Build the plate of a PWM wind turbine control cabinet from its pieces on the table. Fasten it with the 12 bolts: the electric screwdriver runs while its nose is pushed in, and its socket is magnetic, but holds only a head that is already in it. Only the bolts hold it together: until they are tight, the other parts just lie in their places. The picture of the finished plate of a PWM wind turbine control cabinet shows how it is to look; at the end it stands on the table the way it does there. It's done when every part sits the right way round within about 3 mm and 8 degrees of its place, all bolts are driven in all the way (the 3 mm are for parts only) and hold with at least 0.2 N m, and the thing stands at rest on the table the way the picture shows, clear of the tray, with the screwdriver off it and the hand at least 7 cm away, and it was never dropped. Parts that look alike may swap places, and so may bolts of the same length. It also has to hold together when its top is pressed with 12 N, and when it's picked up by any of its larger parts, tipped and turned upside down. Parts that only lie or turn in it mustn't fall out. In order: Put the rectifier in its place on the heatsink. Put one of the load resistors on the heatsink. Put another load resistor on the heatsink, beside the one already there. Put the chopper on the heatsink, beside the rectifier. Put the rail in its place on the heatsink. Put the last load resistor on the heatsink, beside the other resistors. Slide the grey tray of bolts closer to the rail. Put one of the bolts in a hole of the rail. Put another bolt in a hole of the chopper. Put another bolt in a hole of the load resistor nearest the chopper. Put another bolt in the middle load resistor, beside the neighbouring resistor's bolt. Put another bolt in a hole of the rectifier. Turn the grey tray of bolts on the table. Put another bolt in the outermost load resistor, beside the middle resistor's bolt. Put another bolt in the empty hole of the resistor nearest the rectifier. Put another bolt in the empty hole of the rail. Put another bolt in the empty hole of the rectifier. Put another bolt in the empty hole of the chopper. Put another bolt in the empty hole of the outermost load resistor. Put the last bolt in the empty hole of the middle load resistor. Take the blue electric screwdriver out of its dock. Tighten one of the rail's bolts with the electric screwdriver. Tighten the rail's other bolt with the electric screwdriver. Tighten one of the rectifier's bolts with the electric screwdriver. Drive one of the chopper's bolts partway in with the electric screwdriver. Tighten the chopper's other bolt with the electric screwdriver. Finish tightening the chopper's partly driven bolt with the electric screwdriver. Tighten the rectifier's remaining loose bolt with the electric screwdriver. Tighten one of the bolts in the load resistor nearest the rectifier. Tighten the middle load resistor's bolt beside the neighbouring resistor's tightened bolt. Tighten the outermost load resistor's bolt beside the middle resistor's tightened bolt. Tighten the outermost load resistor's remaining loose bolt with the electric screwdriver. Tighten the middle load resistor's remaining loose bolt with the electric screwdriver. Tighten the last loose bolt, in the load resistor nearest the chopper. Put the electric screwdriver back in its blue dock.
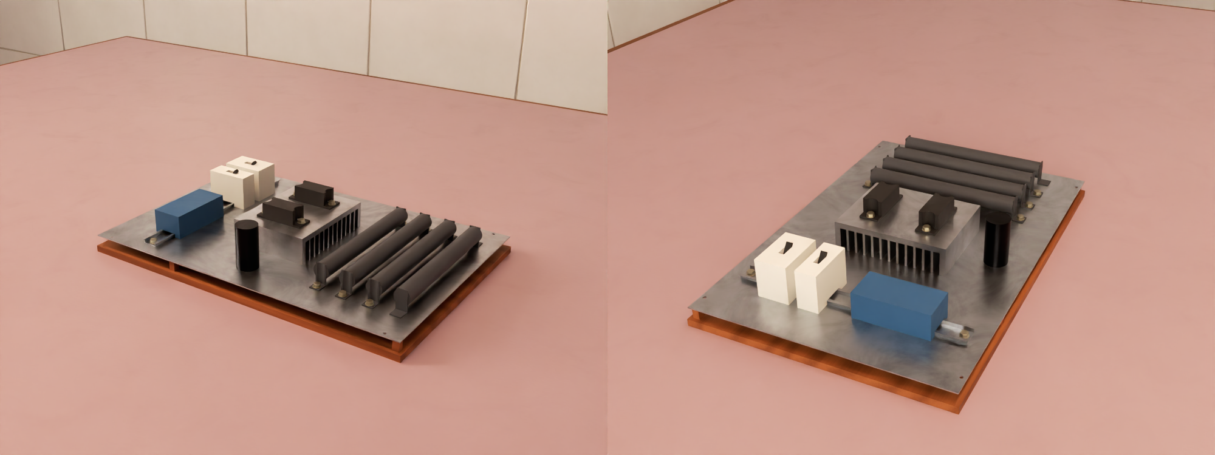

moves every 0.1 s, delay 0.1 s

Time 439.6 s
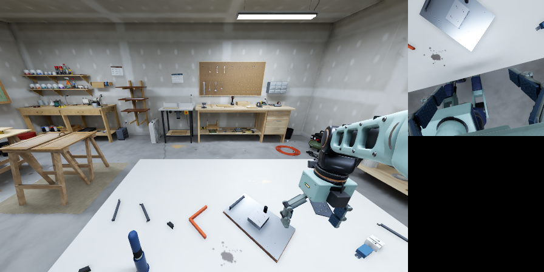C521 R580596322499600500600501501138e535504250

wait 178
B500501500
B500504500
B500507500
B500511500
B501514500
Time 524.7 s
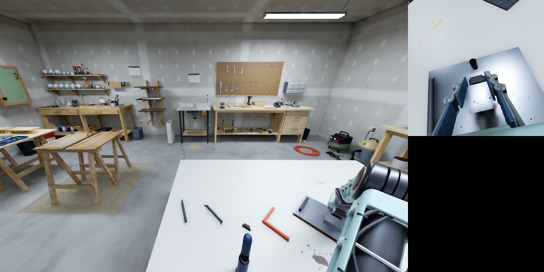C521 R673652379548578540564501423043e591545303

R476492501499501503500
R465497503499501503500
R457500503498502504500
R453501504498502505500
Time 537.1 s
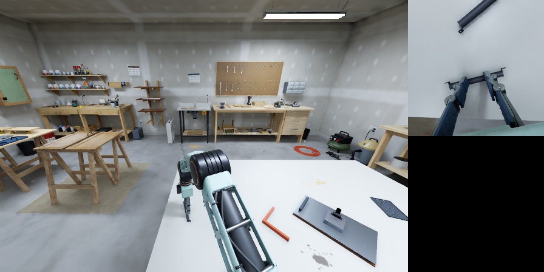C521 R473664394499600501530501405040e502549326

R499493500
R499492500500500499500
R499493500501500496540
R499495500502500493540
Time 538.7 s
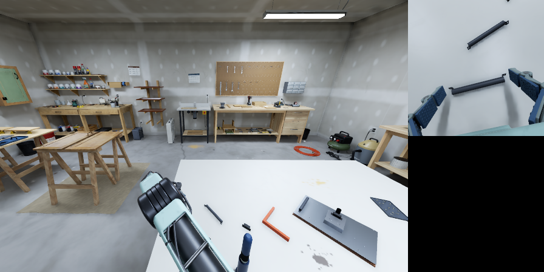C521 R471663394557580519530501405138e472568314

R500503500
hold
R500501500
hold
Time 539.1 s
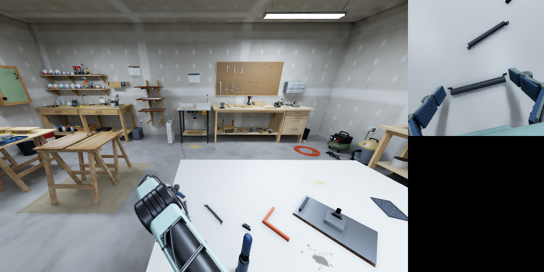C521 R471665394559578521530502405138e470570314

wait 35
R500501500
R500503500499500500500
R500507501
R501510501
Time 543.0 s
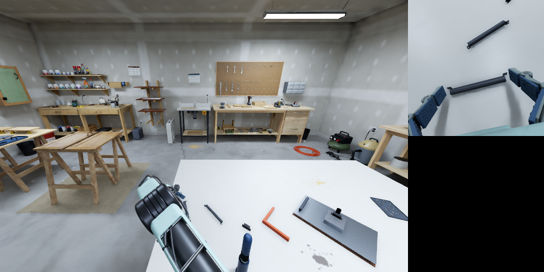C521 R471666394559578520531501405138e470571314

R501511501
R500511500
R500509500
R500505500
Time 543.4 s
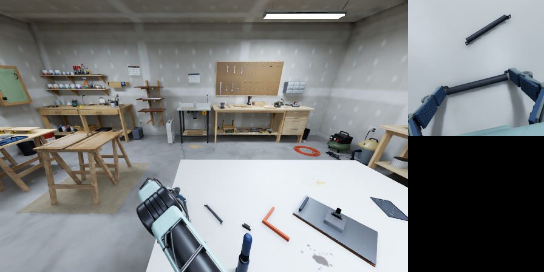C521 R472671394560578520530501405138e470574315

hold
R500501500
R500500500500500500488
hold
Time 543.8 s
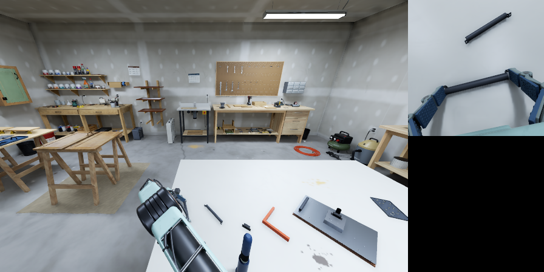C521 R471671394559578520530501405138e470575315

R500500500
hold
hold
hold
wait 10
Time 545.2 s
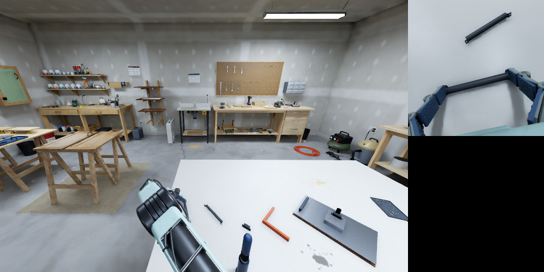C521 R471671394559578520530501405134e470575315

R501498500
R501496501
R500492501
R500488500
R501485500500501500500
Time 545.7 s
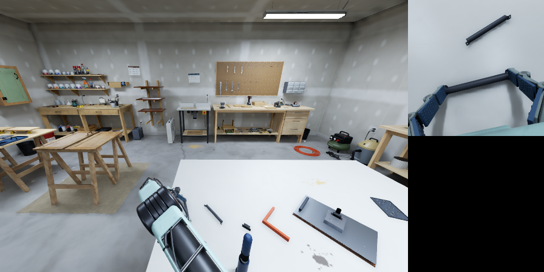C521 R472669394559578520530501405134e470574315

R504482500501501501500
R511478500502502503500
R518473500503503505500
R525472500505504506500
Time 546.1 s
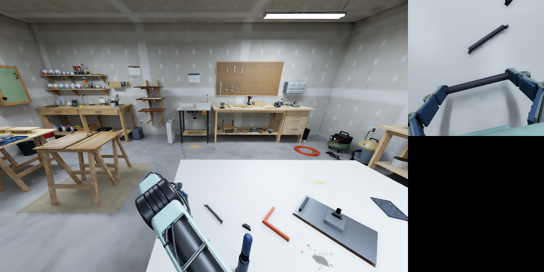C521 R475661394557579520528504404134e472566313

R533473501506505508500
R538477501506506510500
R543482502507507511500
R545487501508508512500
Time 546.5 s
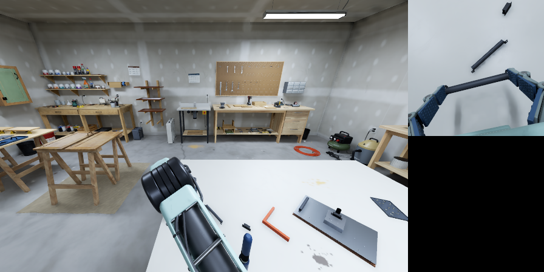C521 R490650395548585524519516403134e480547309

R546491501507508512500
R547493501507507512500
R547494501507508512500e539474499
R547494501506508513500
